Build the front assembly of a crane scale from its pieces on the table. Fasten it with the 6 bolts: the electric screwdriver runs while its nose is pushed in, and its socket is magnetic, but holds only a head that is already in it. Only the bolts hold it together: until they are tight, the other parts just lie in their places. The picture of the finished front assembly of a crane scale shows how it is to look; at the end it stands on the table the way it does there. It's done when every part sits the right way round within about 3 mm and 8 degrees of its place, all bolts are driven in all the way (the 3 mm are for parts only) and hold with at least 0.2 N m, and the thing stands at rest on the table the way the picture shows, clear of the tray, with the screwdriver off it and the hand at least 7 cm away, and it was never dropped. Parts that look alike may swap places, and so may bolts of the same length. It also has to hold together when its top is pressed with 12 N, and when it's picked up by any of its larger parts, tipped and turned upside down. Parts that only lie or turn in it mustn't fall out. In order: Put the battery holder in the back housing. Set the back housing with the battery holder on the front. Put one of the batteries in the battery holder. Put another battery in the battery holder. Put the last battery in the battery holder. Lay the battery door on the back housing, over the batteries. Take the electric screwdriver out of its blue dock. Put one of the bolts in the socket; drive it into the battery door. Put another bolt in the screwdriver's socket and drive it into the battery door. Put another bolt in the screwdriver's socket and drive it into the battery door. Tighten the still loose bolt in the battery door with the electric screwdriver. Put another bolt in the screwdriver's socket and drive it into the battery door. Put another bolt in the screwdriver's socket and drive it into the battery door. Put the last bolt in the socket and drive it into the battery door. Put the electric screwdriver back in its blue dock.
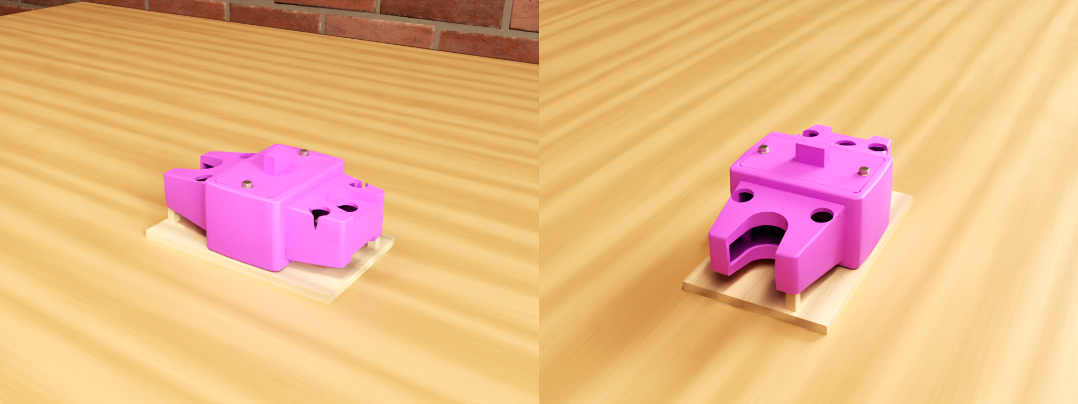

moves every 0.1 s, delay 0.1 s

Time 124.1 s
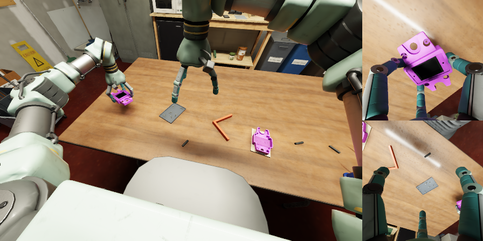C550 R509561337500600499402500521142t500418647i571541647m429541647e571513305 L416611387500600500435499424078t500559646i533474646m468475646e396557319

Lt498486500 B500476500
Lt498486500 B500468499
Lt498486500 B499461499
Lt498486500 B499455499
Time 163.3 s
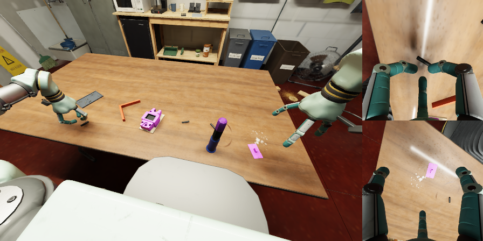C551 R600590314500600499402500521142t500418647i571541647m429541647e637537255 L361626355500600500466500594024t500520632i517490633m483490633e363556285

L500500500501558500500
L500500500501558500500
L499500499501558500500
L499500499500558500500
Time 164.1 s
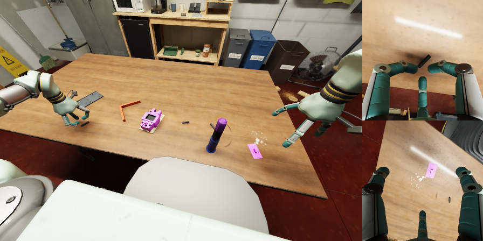C551 R600591314500600499402500521142t500418647i571541647m429541647e637537255 L360629355501600500591500542024t500520632i517490633m483490633e364556286

L500500499500557500500
L500500499501555500500
L500499499501551500500
L500499499500539500500
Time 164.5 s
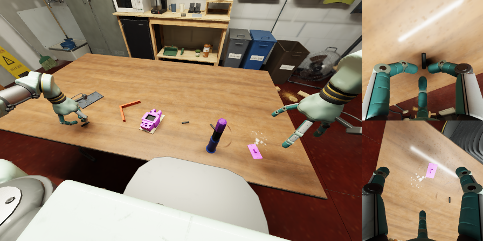C551 R600591314500600499402500521142t500418647i571541647m429541647e637537255 L360630355500600500596500471024t500520632i517490633m483490633e364556286

L500498499500527500500
L501499499500514500500
hold
hold
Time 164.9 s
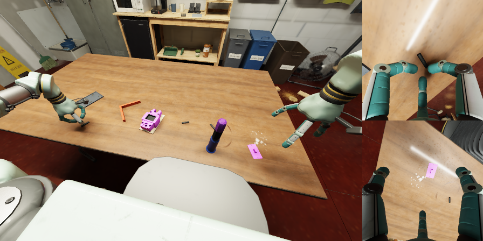C551 R600591314500600499402500521142t500418647i571541647m429541647e638537255 L360630355500600500577500436024t500520632i517490633m483490633e364556286

L500498499
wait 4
L501501498
L501506498
L501511498
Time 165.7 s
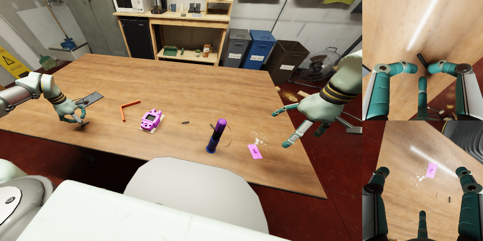C551 R600591314500600499402500521142t500418647i571541647m429541647e637537255 L360631355500600500577500436024t500520632i517490633m483490633e364556286

L501515499
L501515499
L501512499
L500507500
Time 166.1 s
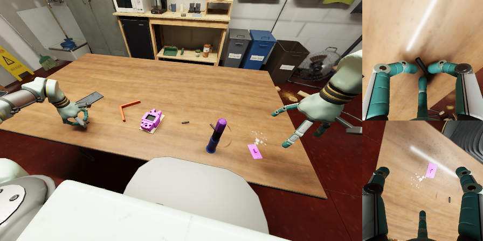C551 R600591314500600499402500521142t500418647i571541647m429541647e638537255 L360636355500600500577500436024t500520632i517490633m483490633e364558287

hold
hold
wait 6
L500500498
L500502498
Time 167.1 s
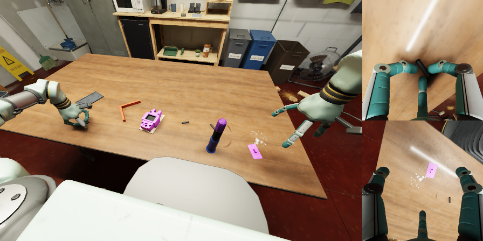C551 R600591314500600499402500521142t500418647i571541647m429541647e638537255 L360638355500600500577500436024t500520632i517490633m483490633e365559288

L500503499
L500503499
L500504499
L501498499
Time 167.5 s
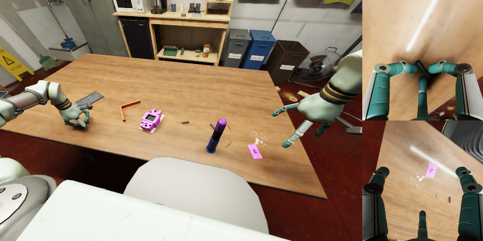C551 R600591314500600499402500521142t500418647i571541647m429541647e638537255 L360639355500600500577500436024t500520632i517490632m483490632e365559288

L500498499
hold
hold
hold
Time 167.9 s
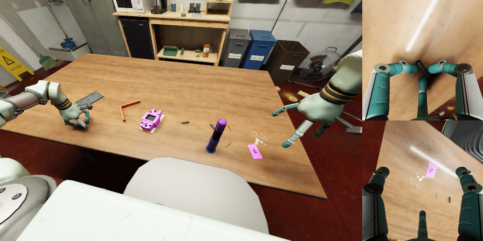C551 R600591314500600499402500521142t500418647i571541647m429541647e637537255 L359639355500600500577500436024t500520632i517490632m483490632e365559288

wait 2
L500498498
L500497498t500498500i499501500m501501500
L501496498t500495500i496503500m504502500
Lt500495500
Lt500496500i496502500m504502500
Lt500496500i496502500m504502500
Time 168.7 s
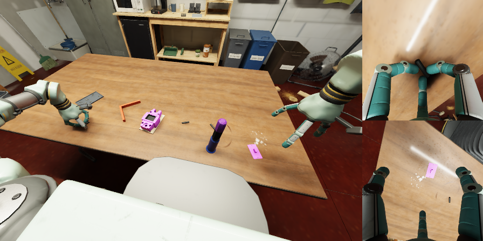C551 R600591314500600499402500521142t500418647i571541647m429541647e638537255 L359639355500600500577500436017t500516632i514492632m485491633e365559288

Lt500500499i499501499m501501499
Lt500499499i497502498m503502498
hold
Lt500497499i497502498m503502498
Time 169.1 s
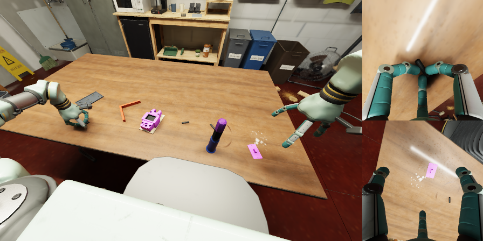C551 R600591314500600499402500521142t500418647i571541647m429541647e637537255 L359638355500600500577500436013t500515632i512493632m488493632e364559288

hold
hold
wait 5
L500497500
L500493500
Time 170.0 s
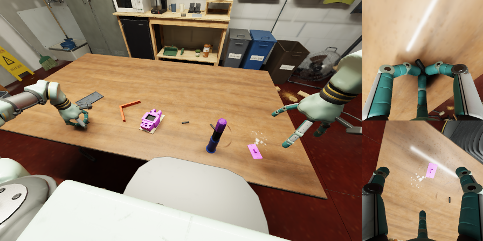C551 R600591314500600499402500521142t500418647i571541647m429541647e638537255 L359639355500600500577500436010t500514632i510493631m490493631e365559288

L500486499
L500480498
L501478498
L501480499
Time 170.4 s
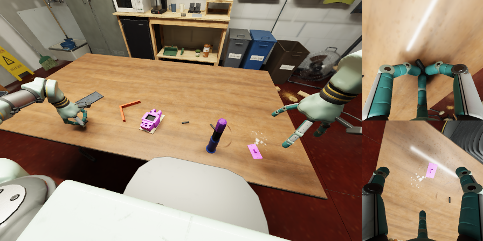C551 R600591314500600499402500521142t500418647i571541647m429541647e638537255 L359634355500600500577500436010t500514632i510493631m490493631e364557286

L502487500
hold
hold
hold
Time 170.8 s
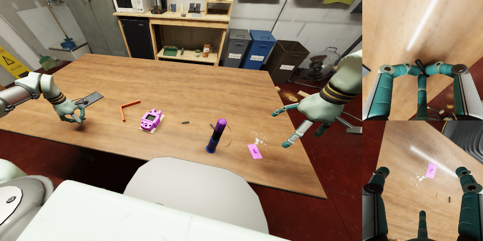C551 R600591314500600499402500521142t500418647i571541647m429541647e637537255 L359630355500600500577500436010t500514632i510493631m490493631e364556286

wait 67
L500496499
L501491499
L504485499500498500500
L510480498500495500500
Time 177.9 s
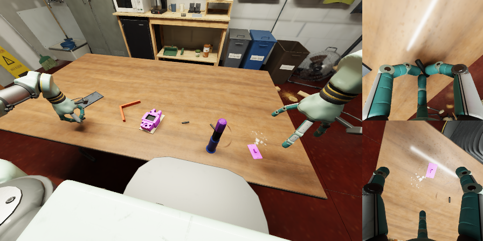C551 R600591314500600499402500521142t500418647i571541647m429541647e638537255 L360629355500600500577500436010t500514632i510493631m490493631e364556286

L520476499499489500500
L533473501499482499500
L545475502499476499500
L552481501499472498500
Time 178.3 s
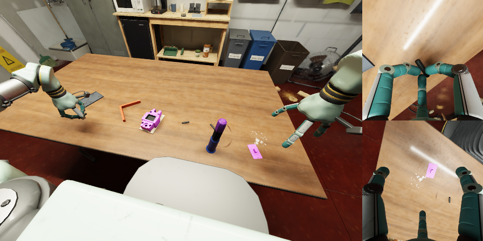C551 R600591314500600499402500521142t500418647i571541647m429541647e638537255 L368620356501600499586499449010t500514632i510493631m490493631e363555286

L555488500499470498500
L556493500498469498500
L557496500498468498500
L557497501498468498500
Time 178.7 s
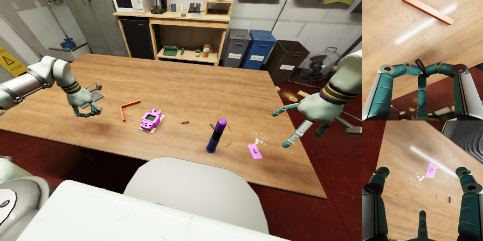C551 R600591314500600499402500521142t500418647i571541647m429541647e637537255 L388616356503600498599496485010t500514632i510493631m490493631e365555289

L557497502497468498500
L557497503497469498500
L557498502497469499500
L556499500497469499500
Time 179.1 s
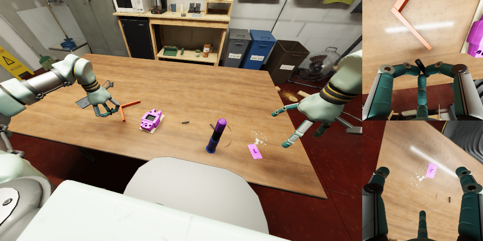C551 R600591314500600499402500521142t500418647i571541647m429541647e637537255 L410616357507600497596494526010t500514632i510493631m490493631e369557297

L556498500497468499500
L557496502497468498500e525507529
L559495503497468498500
L560495503496469499500
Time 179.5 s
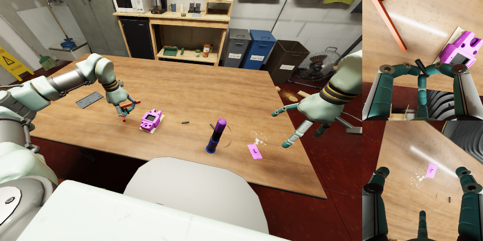C551 R600591314500600499402500521142t500418647i571541647m429541647e637537255 L431615358509599496578495562010t500514632i510493631m490493631e377560307

L559499502496469499500
L555501502496471499500
L545505501497475499500
L533510500498481499500
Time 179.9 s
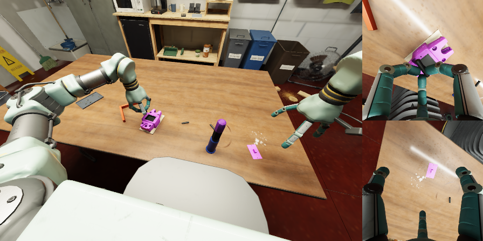C551 R601593314500600499402500520142t500418647i571541647m429541647e639538255 L453617358512599496548498587010t500514632i510493631m490493631e390565315

L519514499498488499500
L508513499
L501509499
L500504499501500500500
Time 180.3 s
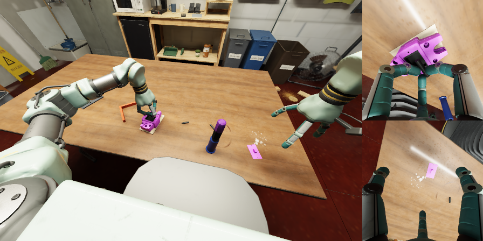C551 R601593314500600499402500520142t500418647i571541647m429541647e639538255 L460622358514599495535500594010t500514632i510493631m490493631e396571319

hold
hold
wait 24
L499501499
L499506498
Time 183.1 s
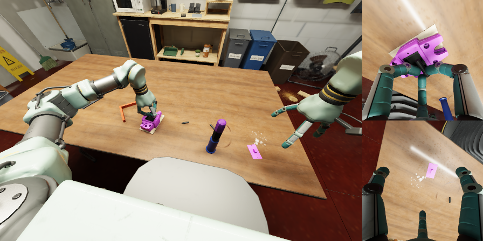C551 R601593314500600499402500521142t500418647i571541647m429541647e639538255 L460623358513599496535499593010t500514632i510493631m490493631e396571319

L498509498500500501500
L499509498
L499507499
L500504498
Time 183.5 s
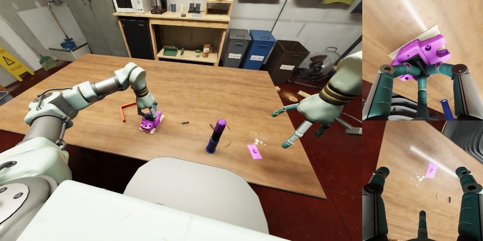C551 R601593314500600499402500521142t500418647i571541647m429541647e639538255 L460626358513599496536500593010t500514632i510493631m490493631e396572318

L500502498t500498499i499502499m501502499
Lt500500499i501501500m499501500
L500499499t500503500i504499501m496499501
Li505498501m495498501
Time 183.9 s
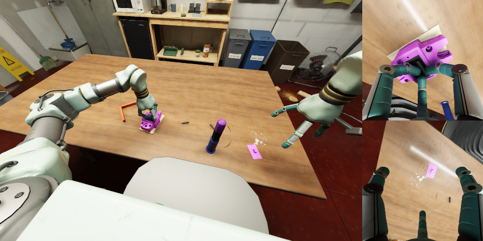C551 R601593314500600499402500521142t500418647i571541647m429541647e639538255 L460627357512599496535500593010t500515632i510493631m490493631e396573318

Lt500503501i505498501m495498501
hold
hold
hold
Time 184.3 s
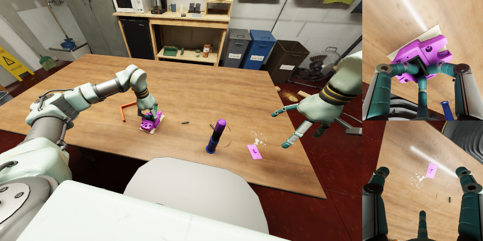C551 R601593314500600499402500521142t500418647i571541647m429541647e639538255 L460627357512599496536500593020t500518633i516491633m484491632e396573318

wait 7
L501497501501500502500t500504500i503498500m497498500
L503496504502500506500t500501500i501499500m499500500
L505495505503500508500t500507500i506496500m494497500
L505496506504500509500i505497500m495497500
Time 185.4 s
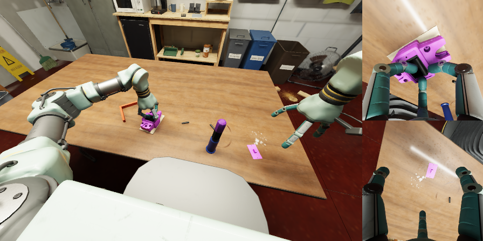C551 R601593314500600499402500521142t500418647i571541647m429541647e639538255 L461627358508600497536500593024t500520633i517490633m483490633e397572319

L503499504503500507500
L500502502
L498503500
L497501499
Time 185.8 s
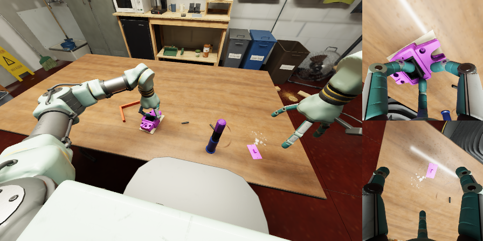C551 R601593314500600499402500520142t500418647i571541647m429541647e639538255 L461627360501600500536500593035t500526633i522487633m478487633e401570322

L496499500
hold
L497499501
L496499501
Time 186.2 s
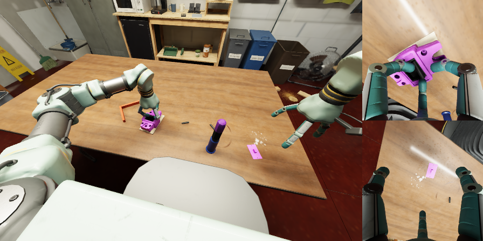C551 R601593314500600499402500520142t500418647i571541647m429541647e639538255 L460627360501600500536500593036t500526633i522487633m478487633e401571322

L496497502
L497495501
L498488500
L498480499
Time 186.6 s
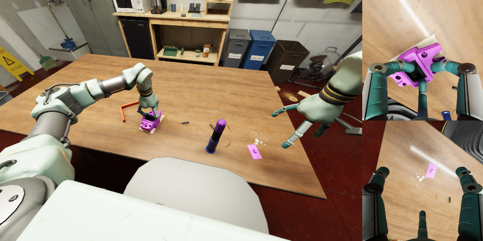C551 R601593314500600499402500521142t500418647i571541647m429541647e639538255 L459626361501600500535500593036t500526633i522487633m478487633e400570322

L498472499
L498469499
L498474499
L499485499
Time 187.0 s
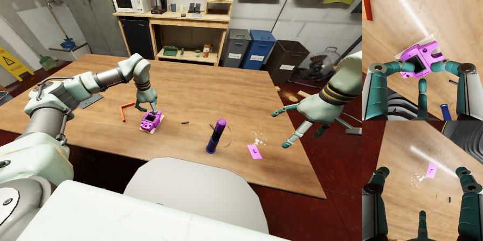C551 R601593314500600499402500521142t500418647i571541647m429541647e639538255 L459617361501600500535499594036t500526633i522487633m478487633e399565322

L500495498500500501500
hold
L500499499
hold
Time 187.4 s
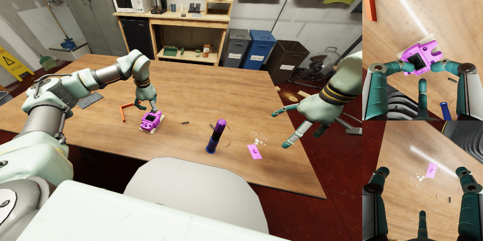C551 R601593314500600499402500521142t500418647i571541647m429541647e639538255 L459615361500600500535500594036t500526633i522487633m478487633e400563323

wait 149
L500499499
L507499498500501500500
L516500497500503500500t500499500i499501500m501501500
L531501495500507500500
L545501493500511500500t500498500
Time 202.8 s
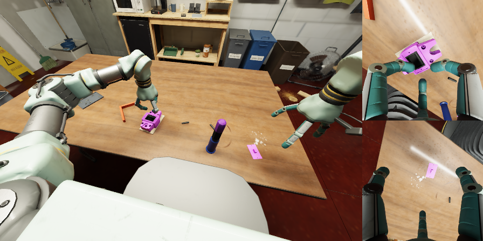C551 R601593314500600499402500521142t500418647i571541647m429541647e639538255 L461615361500600500537500593035t500526633i522487633m478487633e401563324

L555500492500513500500t500499500
L559499491500514500500t500499500i499501500m501501500
L560499491501514499500t500499499i497502499m503502499e551504517
L560499491501515499500t500496498i494504497m506503497
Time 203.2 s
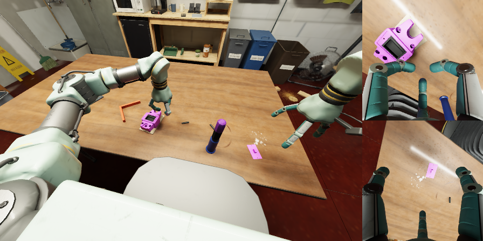C551 R601593314500600499402500521142t500418647i571541647m429541647e639538255 L480615359499600500550500586033t500524633i521488633m479488633e415563331

L560500491500515499500t500493496i490506494m510505494
L560500491500515500500t500493497i491505495m509505495
L560500491500515500500m505503498
L560499492501515499500t500503503i505497504m495497504
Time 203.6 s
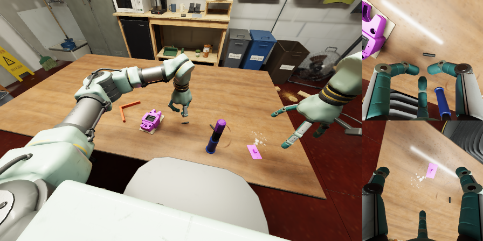C551 R601593314500600499402500521142t500418647i571541647m429541647e639539255 L502616356500600500566500575016t500518629i513493628m487492628e435563336

L559501492500514499500i507496505m493496505e558501500
L557505491500514499500t500503503i506496505m494497504
L554511491500513500500m498499502
L551514491501513499500
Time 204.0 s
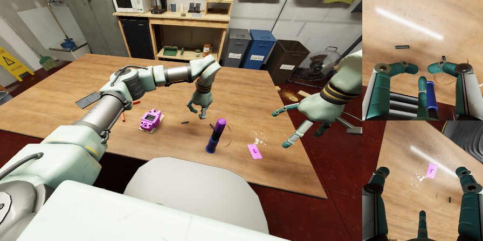C551 R600592314500600499402500522142t500418647i571541647m429541647e637538255 L526616354500600499581500559024t500520632i517490632m483490632e461561337

L541520493501510499500
L529523494501507499500
L515521497501504500500
L505515499
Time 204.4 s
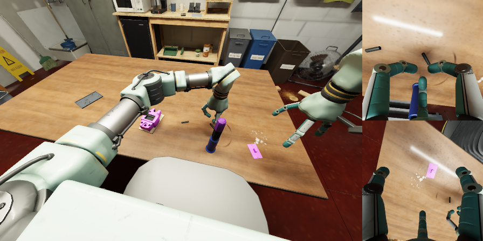C551 R599590314500600499402500522142t500418647i571541647m429541647e636537255 L540622352500600500587500549024t500520633i517490633m483490633e471563335

L499508500500501499500
L498503500500500499500
hold
hold
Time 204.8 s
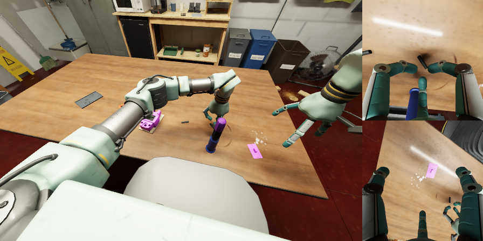C551 R599590314500600499402500521142t500418647i571541647m429541647e636537255 L542626352500600500588500547024t500520633i517490633m483490633e473566334

hold
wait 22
L498500498
L497507495
L497514493
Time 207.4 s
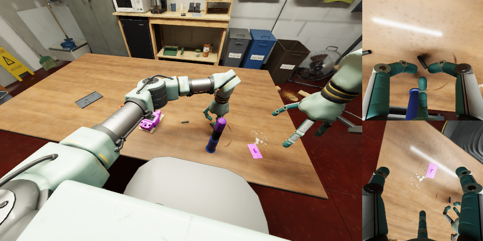C551 R599591314500600499402500521142t500418647i571541647m429541647e636537255 L542626352500600500588500548024t500520633i517490633m483490633e473566334

L497520492
L498521493e502519494
L499519496
L499514497
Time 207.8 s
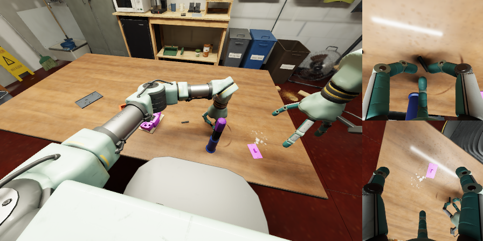C551 R599590314500600499402500521142t500418647i571541647m429541647e637536255 L541634349500600500588500548024t500520633i517490633m483490633e473572332

L499508498
L499502499
hold
hold
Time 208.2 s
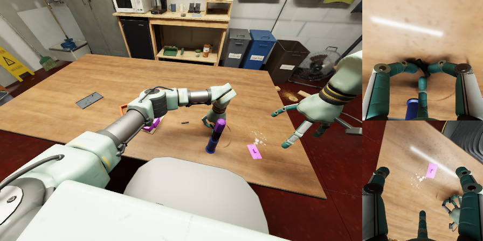C551 R601593314500600499402500521142t500418647i571541647m429541647e638538255 L542640348500600500587500549024t500520633i517490633m483490633e474576330

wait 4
L499499499
L499501500
L499503500
L499505500
L499505499
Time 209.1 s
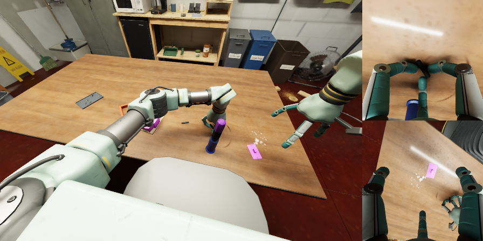C551 R601593314500600499402500521142t500418647i571541647m429541647e638538255 L542640349500600500587500549024t500520633i517490633m483490633e474577330

L499498499
hold
hold
hold
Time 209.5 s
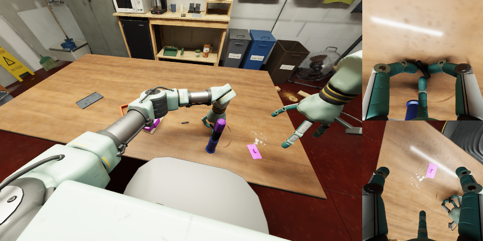C551 R601593314500600499402500521142t500418647i571541647m429541647e638538255 L542640349500600500587500549024t500520633i517490633m483490632e474577330

hold
hold
hold
L498498499
